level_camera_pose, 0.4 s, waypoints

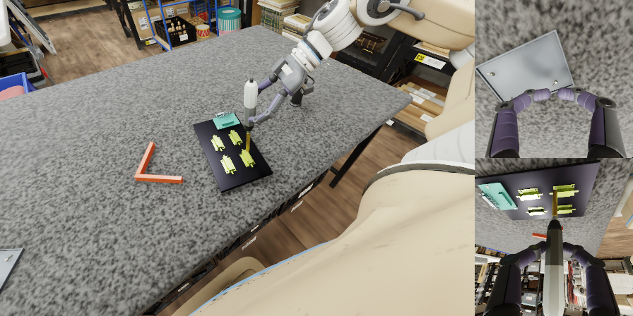R 33 313 381, -65 74 -16, 25 0 -97, 20, tips 0 -18 145, 0 19 146. L -555 462 -2, -1 100 0, -28 0 -96, 9, tips 0 13 130, 0 -12 130. Base. Head -37 52. Camera 487, 0 79 61, 100 0 0
R508578345435574484525500403020t500500500i500500500 L361615249499600500472500404009t500500500i500500500 B500500500 E500500

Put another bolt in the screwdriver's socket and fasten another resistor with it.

R509580345435574484525500403005t500533482i500455470
